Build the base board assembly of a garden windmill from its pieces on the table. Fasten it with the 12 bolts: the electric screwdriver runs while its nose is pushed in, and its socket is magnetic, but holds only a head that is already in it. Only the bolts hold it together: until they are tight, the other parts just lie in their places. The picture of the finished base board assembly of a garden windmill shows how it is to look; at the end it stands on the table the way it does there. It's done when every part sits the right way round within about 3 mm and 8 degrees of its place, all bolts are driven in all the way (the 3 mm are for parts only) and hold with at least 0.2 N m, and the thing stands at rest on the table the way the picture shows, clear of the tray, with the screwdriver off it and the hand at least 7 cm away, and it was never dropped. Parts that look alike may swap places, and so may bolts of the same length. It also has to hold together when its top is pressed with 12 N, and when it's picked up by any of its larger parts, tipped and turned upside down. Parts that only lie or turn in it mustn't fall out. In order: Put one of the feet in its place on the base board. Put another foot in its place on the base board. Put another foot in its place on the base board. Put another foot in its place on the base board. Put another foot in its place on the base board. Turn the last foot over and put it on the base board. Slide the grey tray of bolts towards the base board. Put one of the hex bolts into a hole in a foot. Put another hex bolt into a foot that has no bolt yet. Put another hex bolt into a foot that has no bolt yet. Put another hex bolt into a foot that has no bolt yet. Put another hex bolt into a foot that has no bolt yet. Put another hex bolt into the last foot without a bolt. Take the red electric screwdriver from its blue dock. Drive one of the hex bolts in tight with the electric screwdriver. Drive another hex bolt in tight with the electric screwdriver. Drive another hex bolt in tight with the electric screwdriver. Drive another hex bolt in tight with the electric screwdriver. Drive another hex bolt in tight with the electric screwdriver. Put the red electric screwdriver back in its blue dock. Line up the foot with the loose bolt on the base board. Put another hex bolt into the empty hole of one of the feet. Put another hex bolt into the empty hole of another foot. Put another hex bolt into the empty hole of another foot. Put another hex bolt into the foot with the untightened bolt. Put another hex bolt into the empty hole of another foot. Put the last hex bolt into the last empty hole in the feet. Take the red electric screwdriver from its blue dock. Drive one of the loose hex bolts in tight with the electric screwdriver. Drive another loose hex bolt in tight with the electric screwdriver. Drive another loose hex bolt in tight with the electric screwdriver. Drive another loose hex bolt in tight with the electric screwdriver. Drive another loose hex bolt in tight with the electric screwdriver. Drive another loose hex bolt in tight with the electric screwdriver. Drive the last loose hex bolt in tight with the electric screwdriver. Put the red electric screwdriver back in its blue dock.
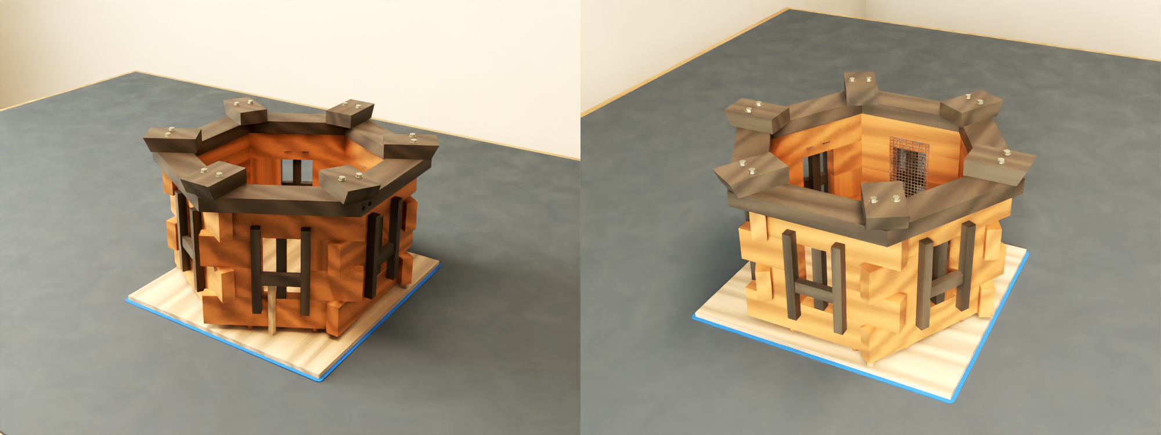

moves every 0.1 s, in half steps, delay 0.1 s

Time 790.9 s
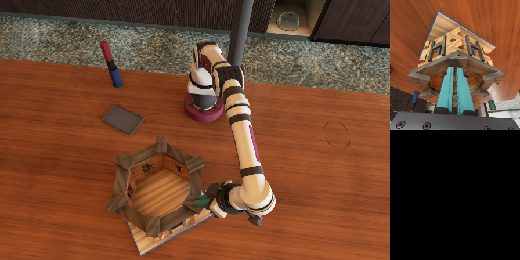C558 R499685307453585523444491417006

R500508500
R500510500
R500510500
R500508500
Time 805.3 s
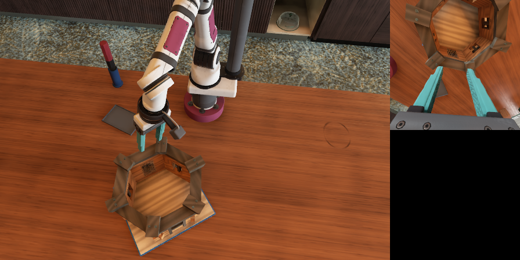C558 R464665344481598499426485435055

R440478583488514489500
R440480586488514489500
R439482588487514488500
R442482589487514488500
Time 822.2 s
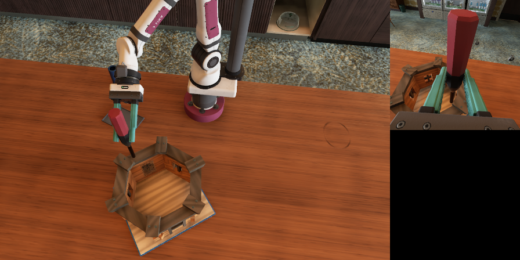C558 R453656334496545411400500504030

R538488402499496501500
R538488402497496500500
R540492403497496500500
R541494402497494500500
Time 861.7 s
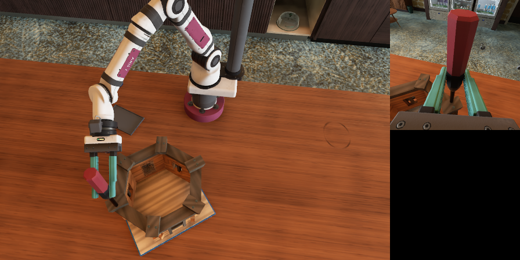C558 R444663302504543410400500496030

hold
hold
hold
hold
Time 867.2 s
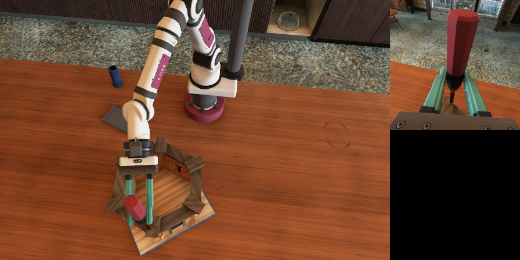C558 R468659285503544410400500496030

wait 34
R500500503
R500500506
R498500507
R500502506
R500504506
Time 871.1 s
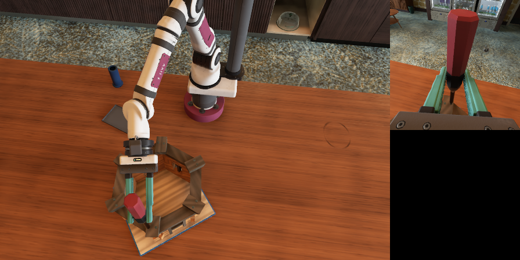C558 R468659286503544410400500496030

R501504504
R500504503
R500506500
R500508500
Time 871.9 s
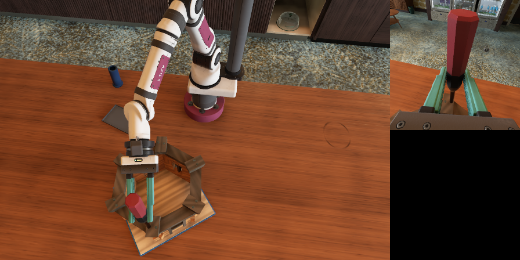C558 R468661287503543410400500496030

R500506500
R500506500
R500506500
hold
R500506500
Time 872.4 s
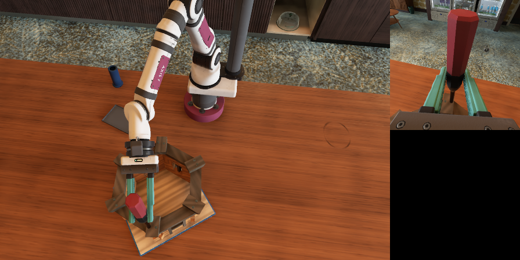C558 R468661287503543410400500496030

hold
R500506500
hold
R500506500
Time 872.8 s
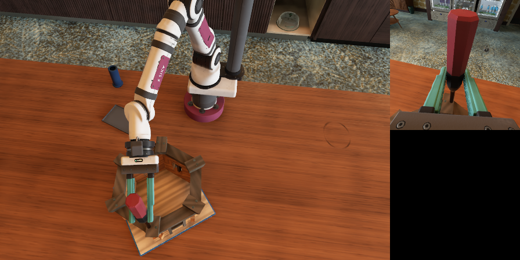C558 R468662287503543410400500496030

hold
R500506500
hold
hold
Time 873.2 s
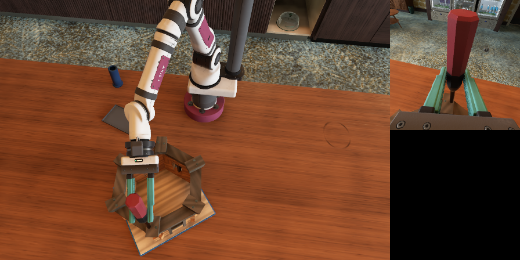C558 R468662287503543410400500496030

hold
hold
hold
hold
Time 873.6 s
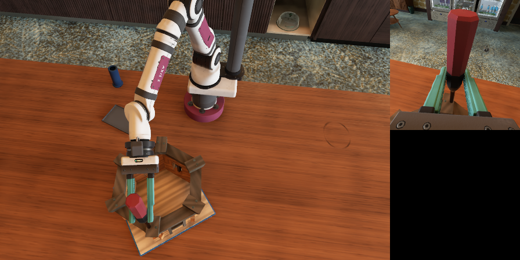C558 R468662287503543410400500496030

hold
hold
hold
hold
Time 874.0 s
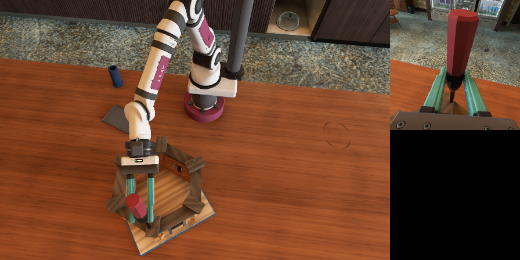C558 R468662287503543410400500496030

hold
hold
hold
hold
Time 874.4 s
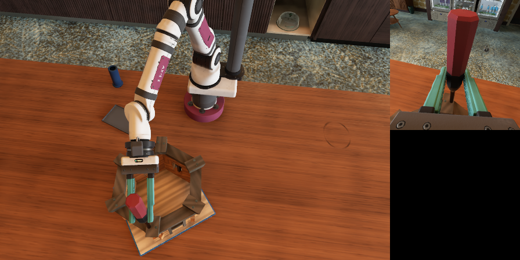C558 R468662287503543410400500496030

hold
hold
hold
R500506500
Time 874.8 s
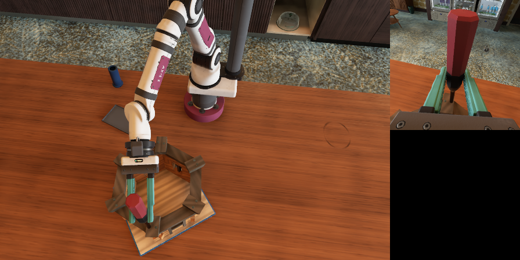C558 R468662287503543410400500496030

R500508500
hold
hold
hold
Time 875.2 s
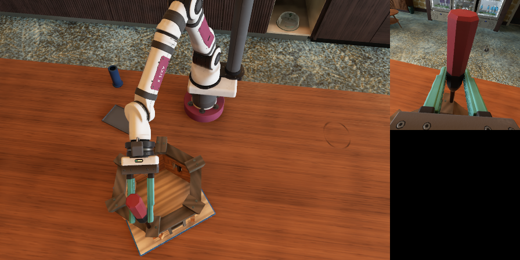C558 R468662287503543410400500496030

hold
hold
R500508500
hold
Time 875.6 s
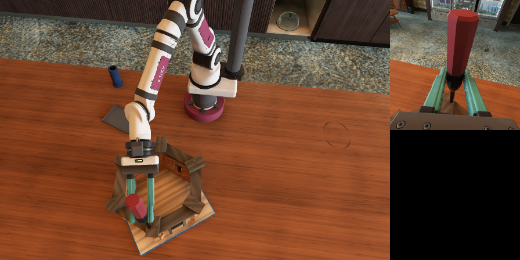C558 R468662287503543410400500496030

hold
hold
hold
hold
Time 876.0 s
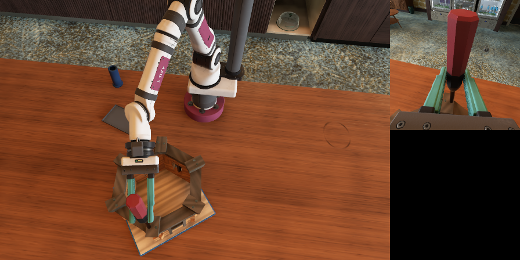C558 R468662287503543410400500496030

R500508500
hold
hold
hold
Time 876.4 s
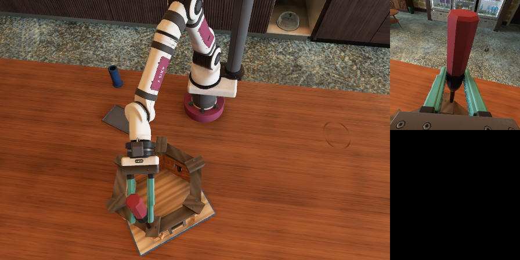C558 R468662287503543410400500496030

hold
hold
hold
R500508500
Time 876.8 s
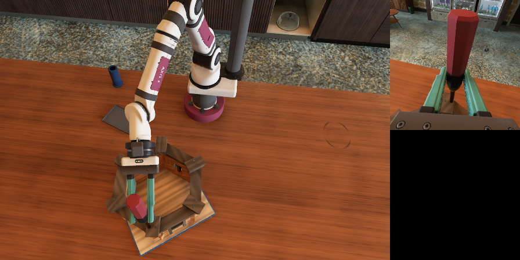C558 R468663287503543410400500496030

hold
hold
hold
hold
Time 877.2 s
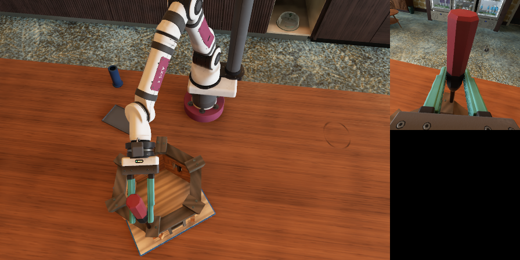C558 R468663287503543410400500496030

R499508499
hold
hold
hold
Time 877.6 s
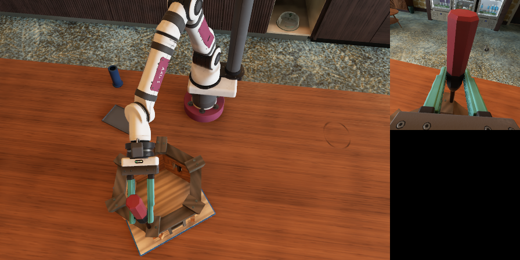C558 R468663287503544410400500496030

R500506500
hold
R500508500
hold
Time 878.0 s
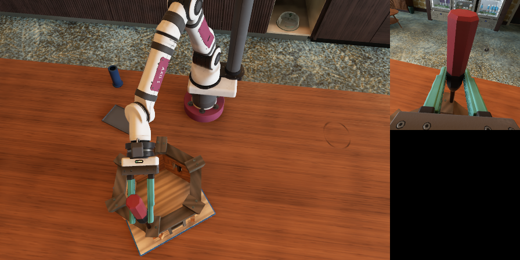C558 R468663287503543410400500496030

hold
hold
hold
hold
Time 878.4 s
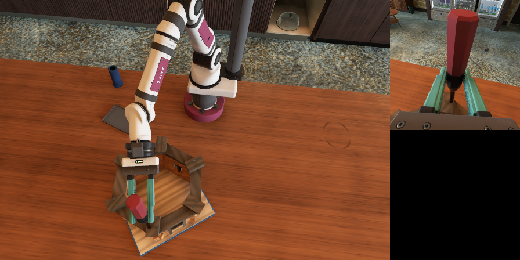C558 R468663287503543410400500496030

hold
R500508500
hold
hold
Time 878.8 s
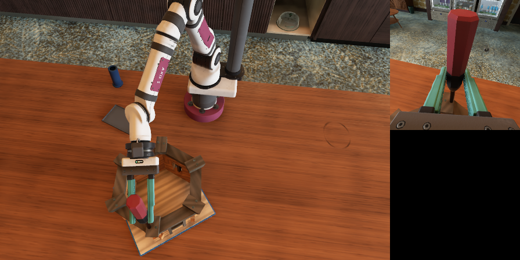C558 R468663287503543410400500496030

hold
hold
hold
hold
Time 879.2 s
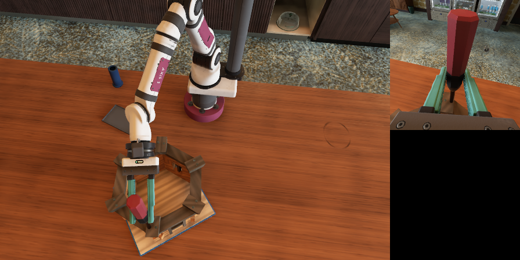C558 R468663287503543410400500496030

R500508500
hold
hold
hold
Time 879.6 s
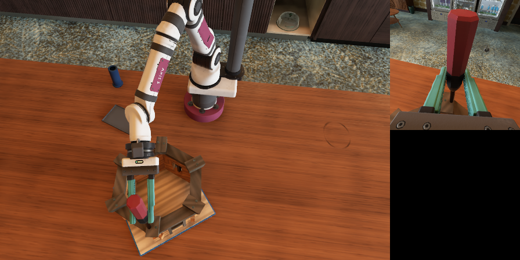C558 R468664287503543410400500496030

hold
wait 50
R500504500
R500496500
R500488500
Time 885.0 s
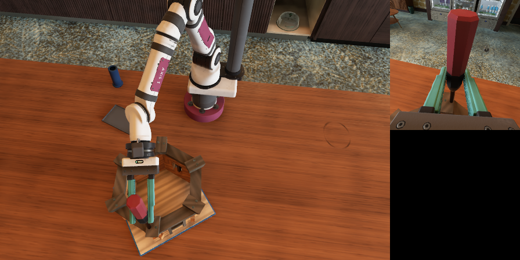C558 R468663287503543410400500496030

R500484500
R503474503
R512470505500498500500
R529470514500496500500
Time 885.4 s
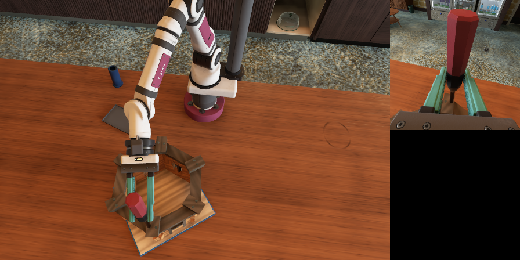C558 R469659287503544410400500496030

R552474526499496499500
R572480535499494499500
R584488540500492500500
R587494541500492500500
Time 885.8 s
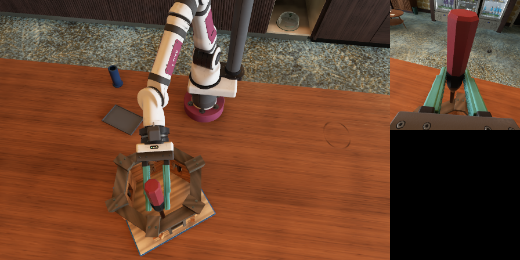C558 R480655293506543410400500493030

R583502539501494499500
R570510534501494499500
R554514527500494500500
R539516519
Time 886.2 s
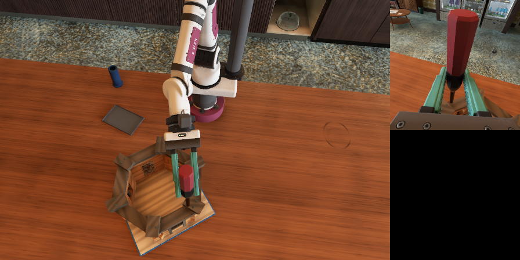C558 R497656301509544411401500489030

R523514511
R512512505501498499500
R505510503
R501506501500498500500
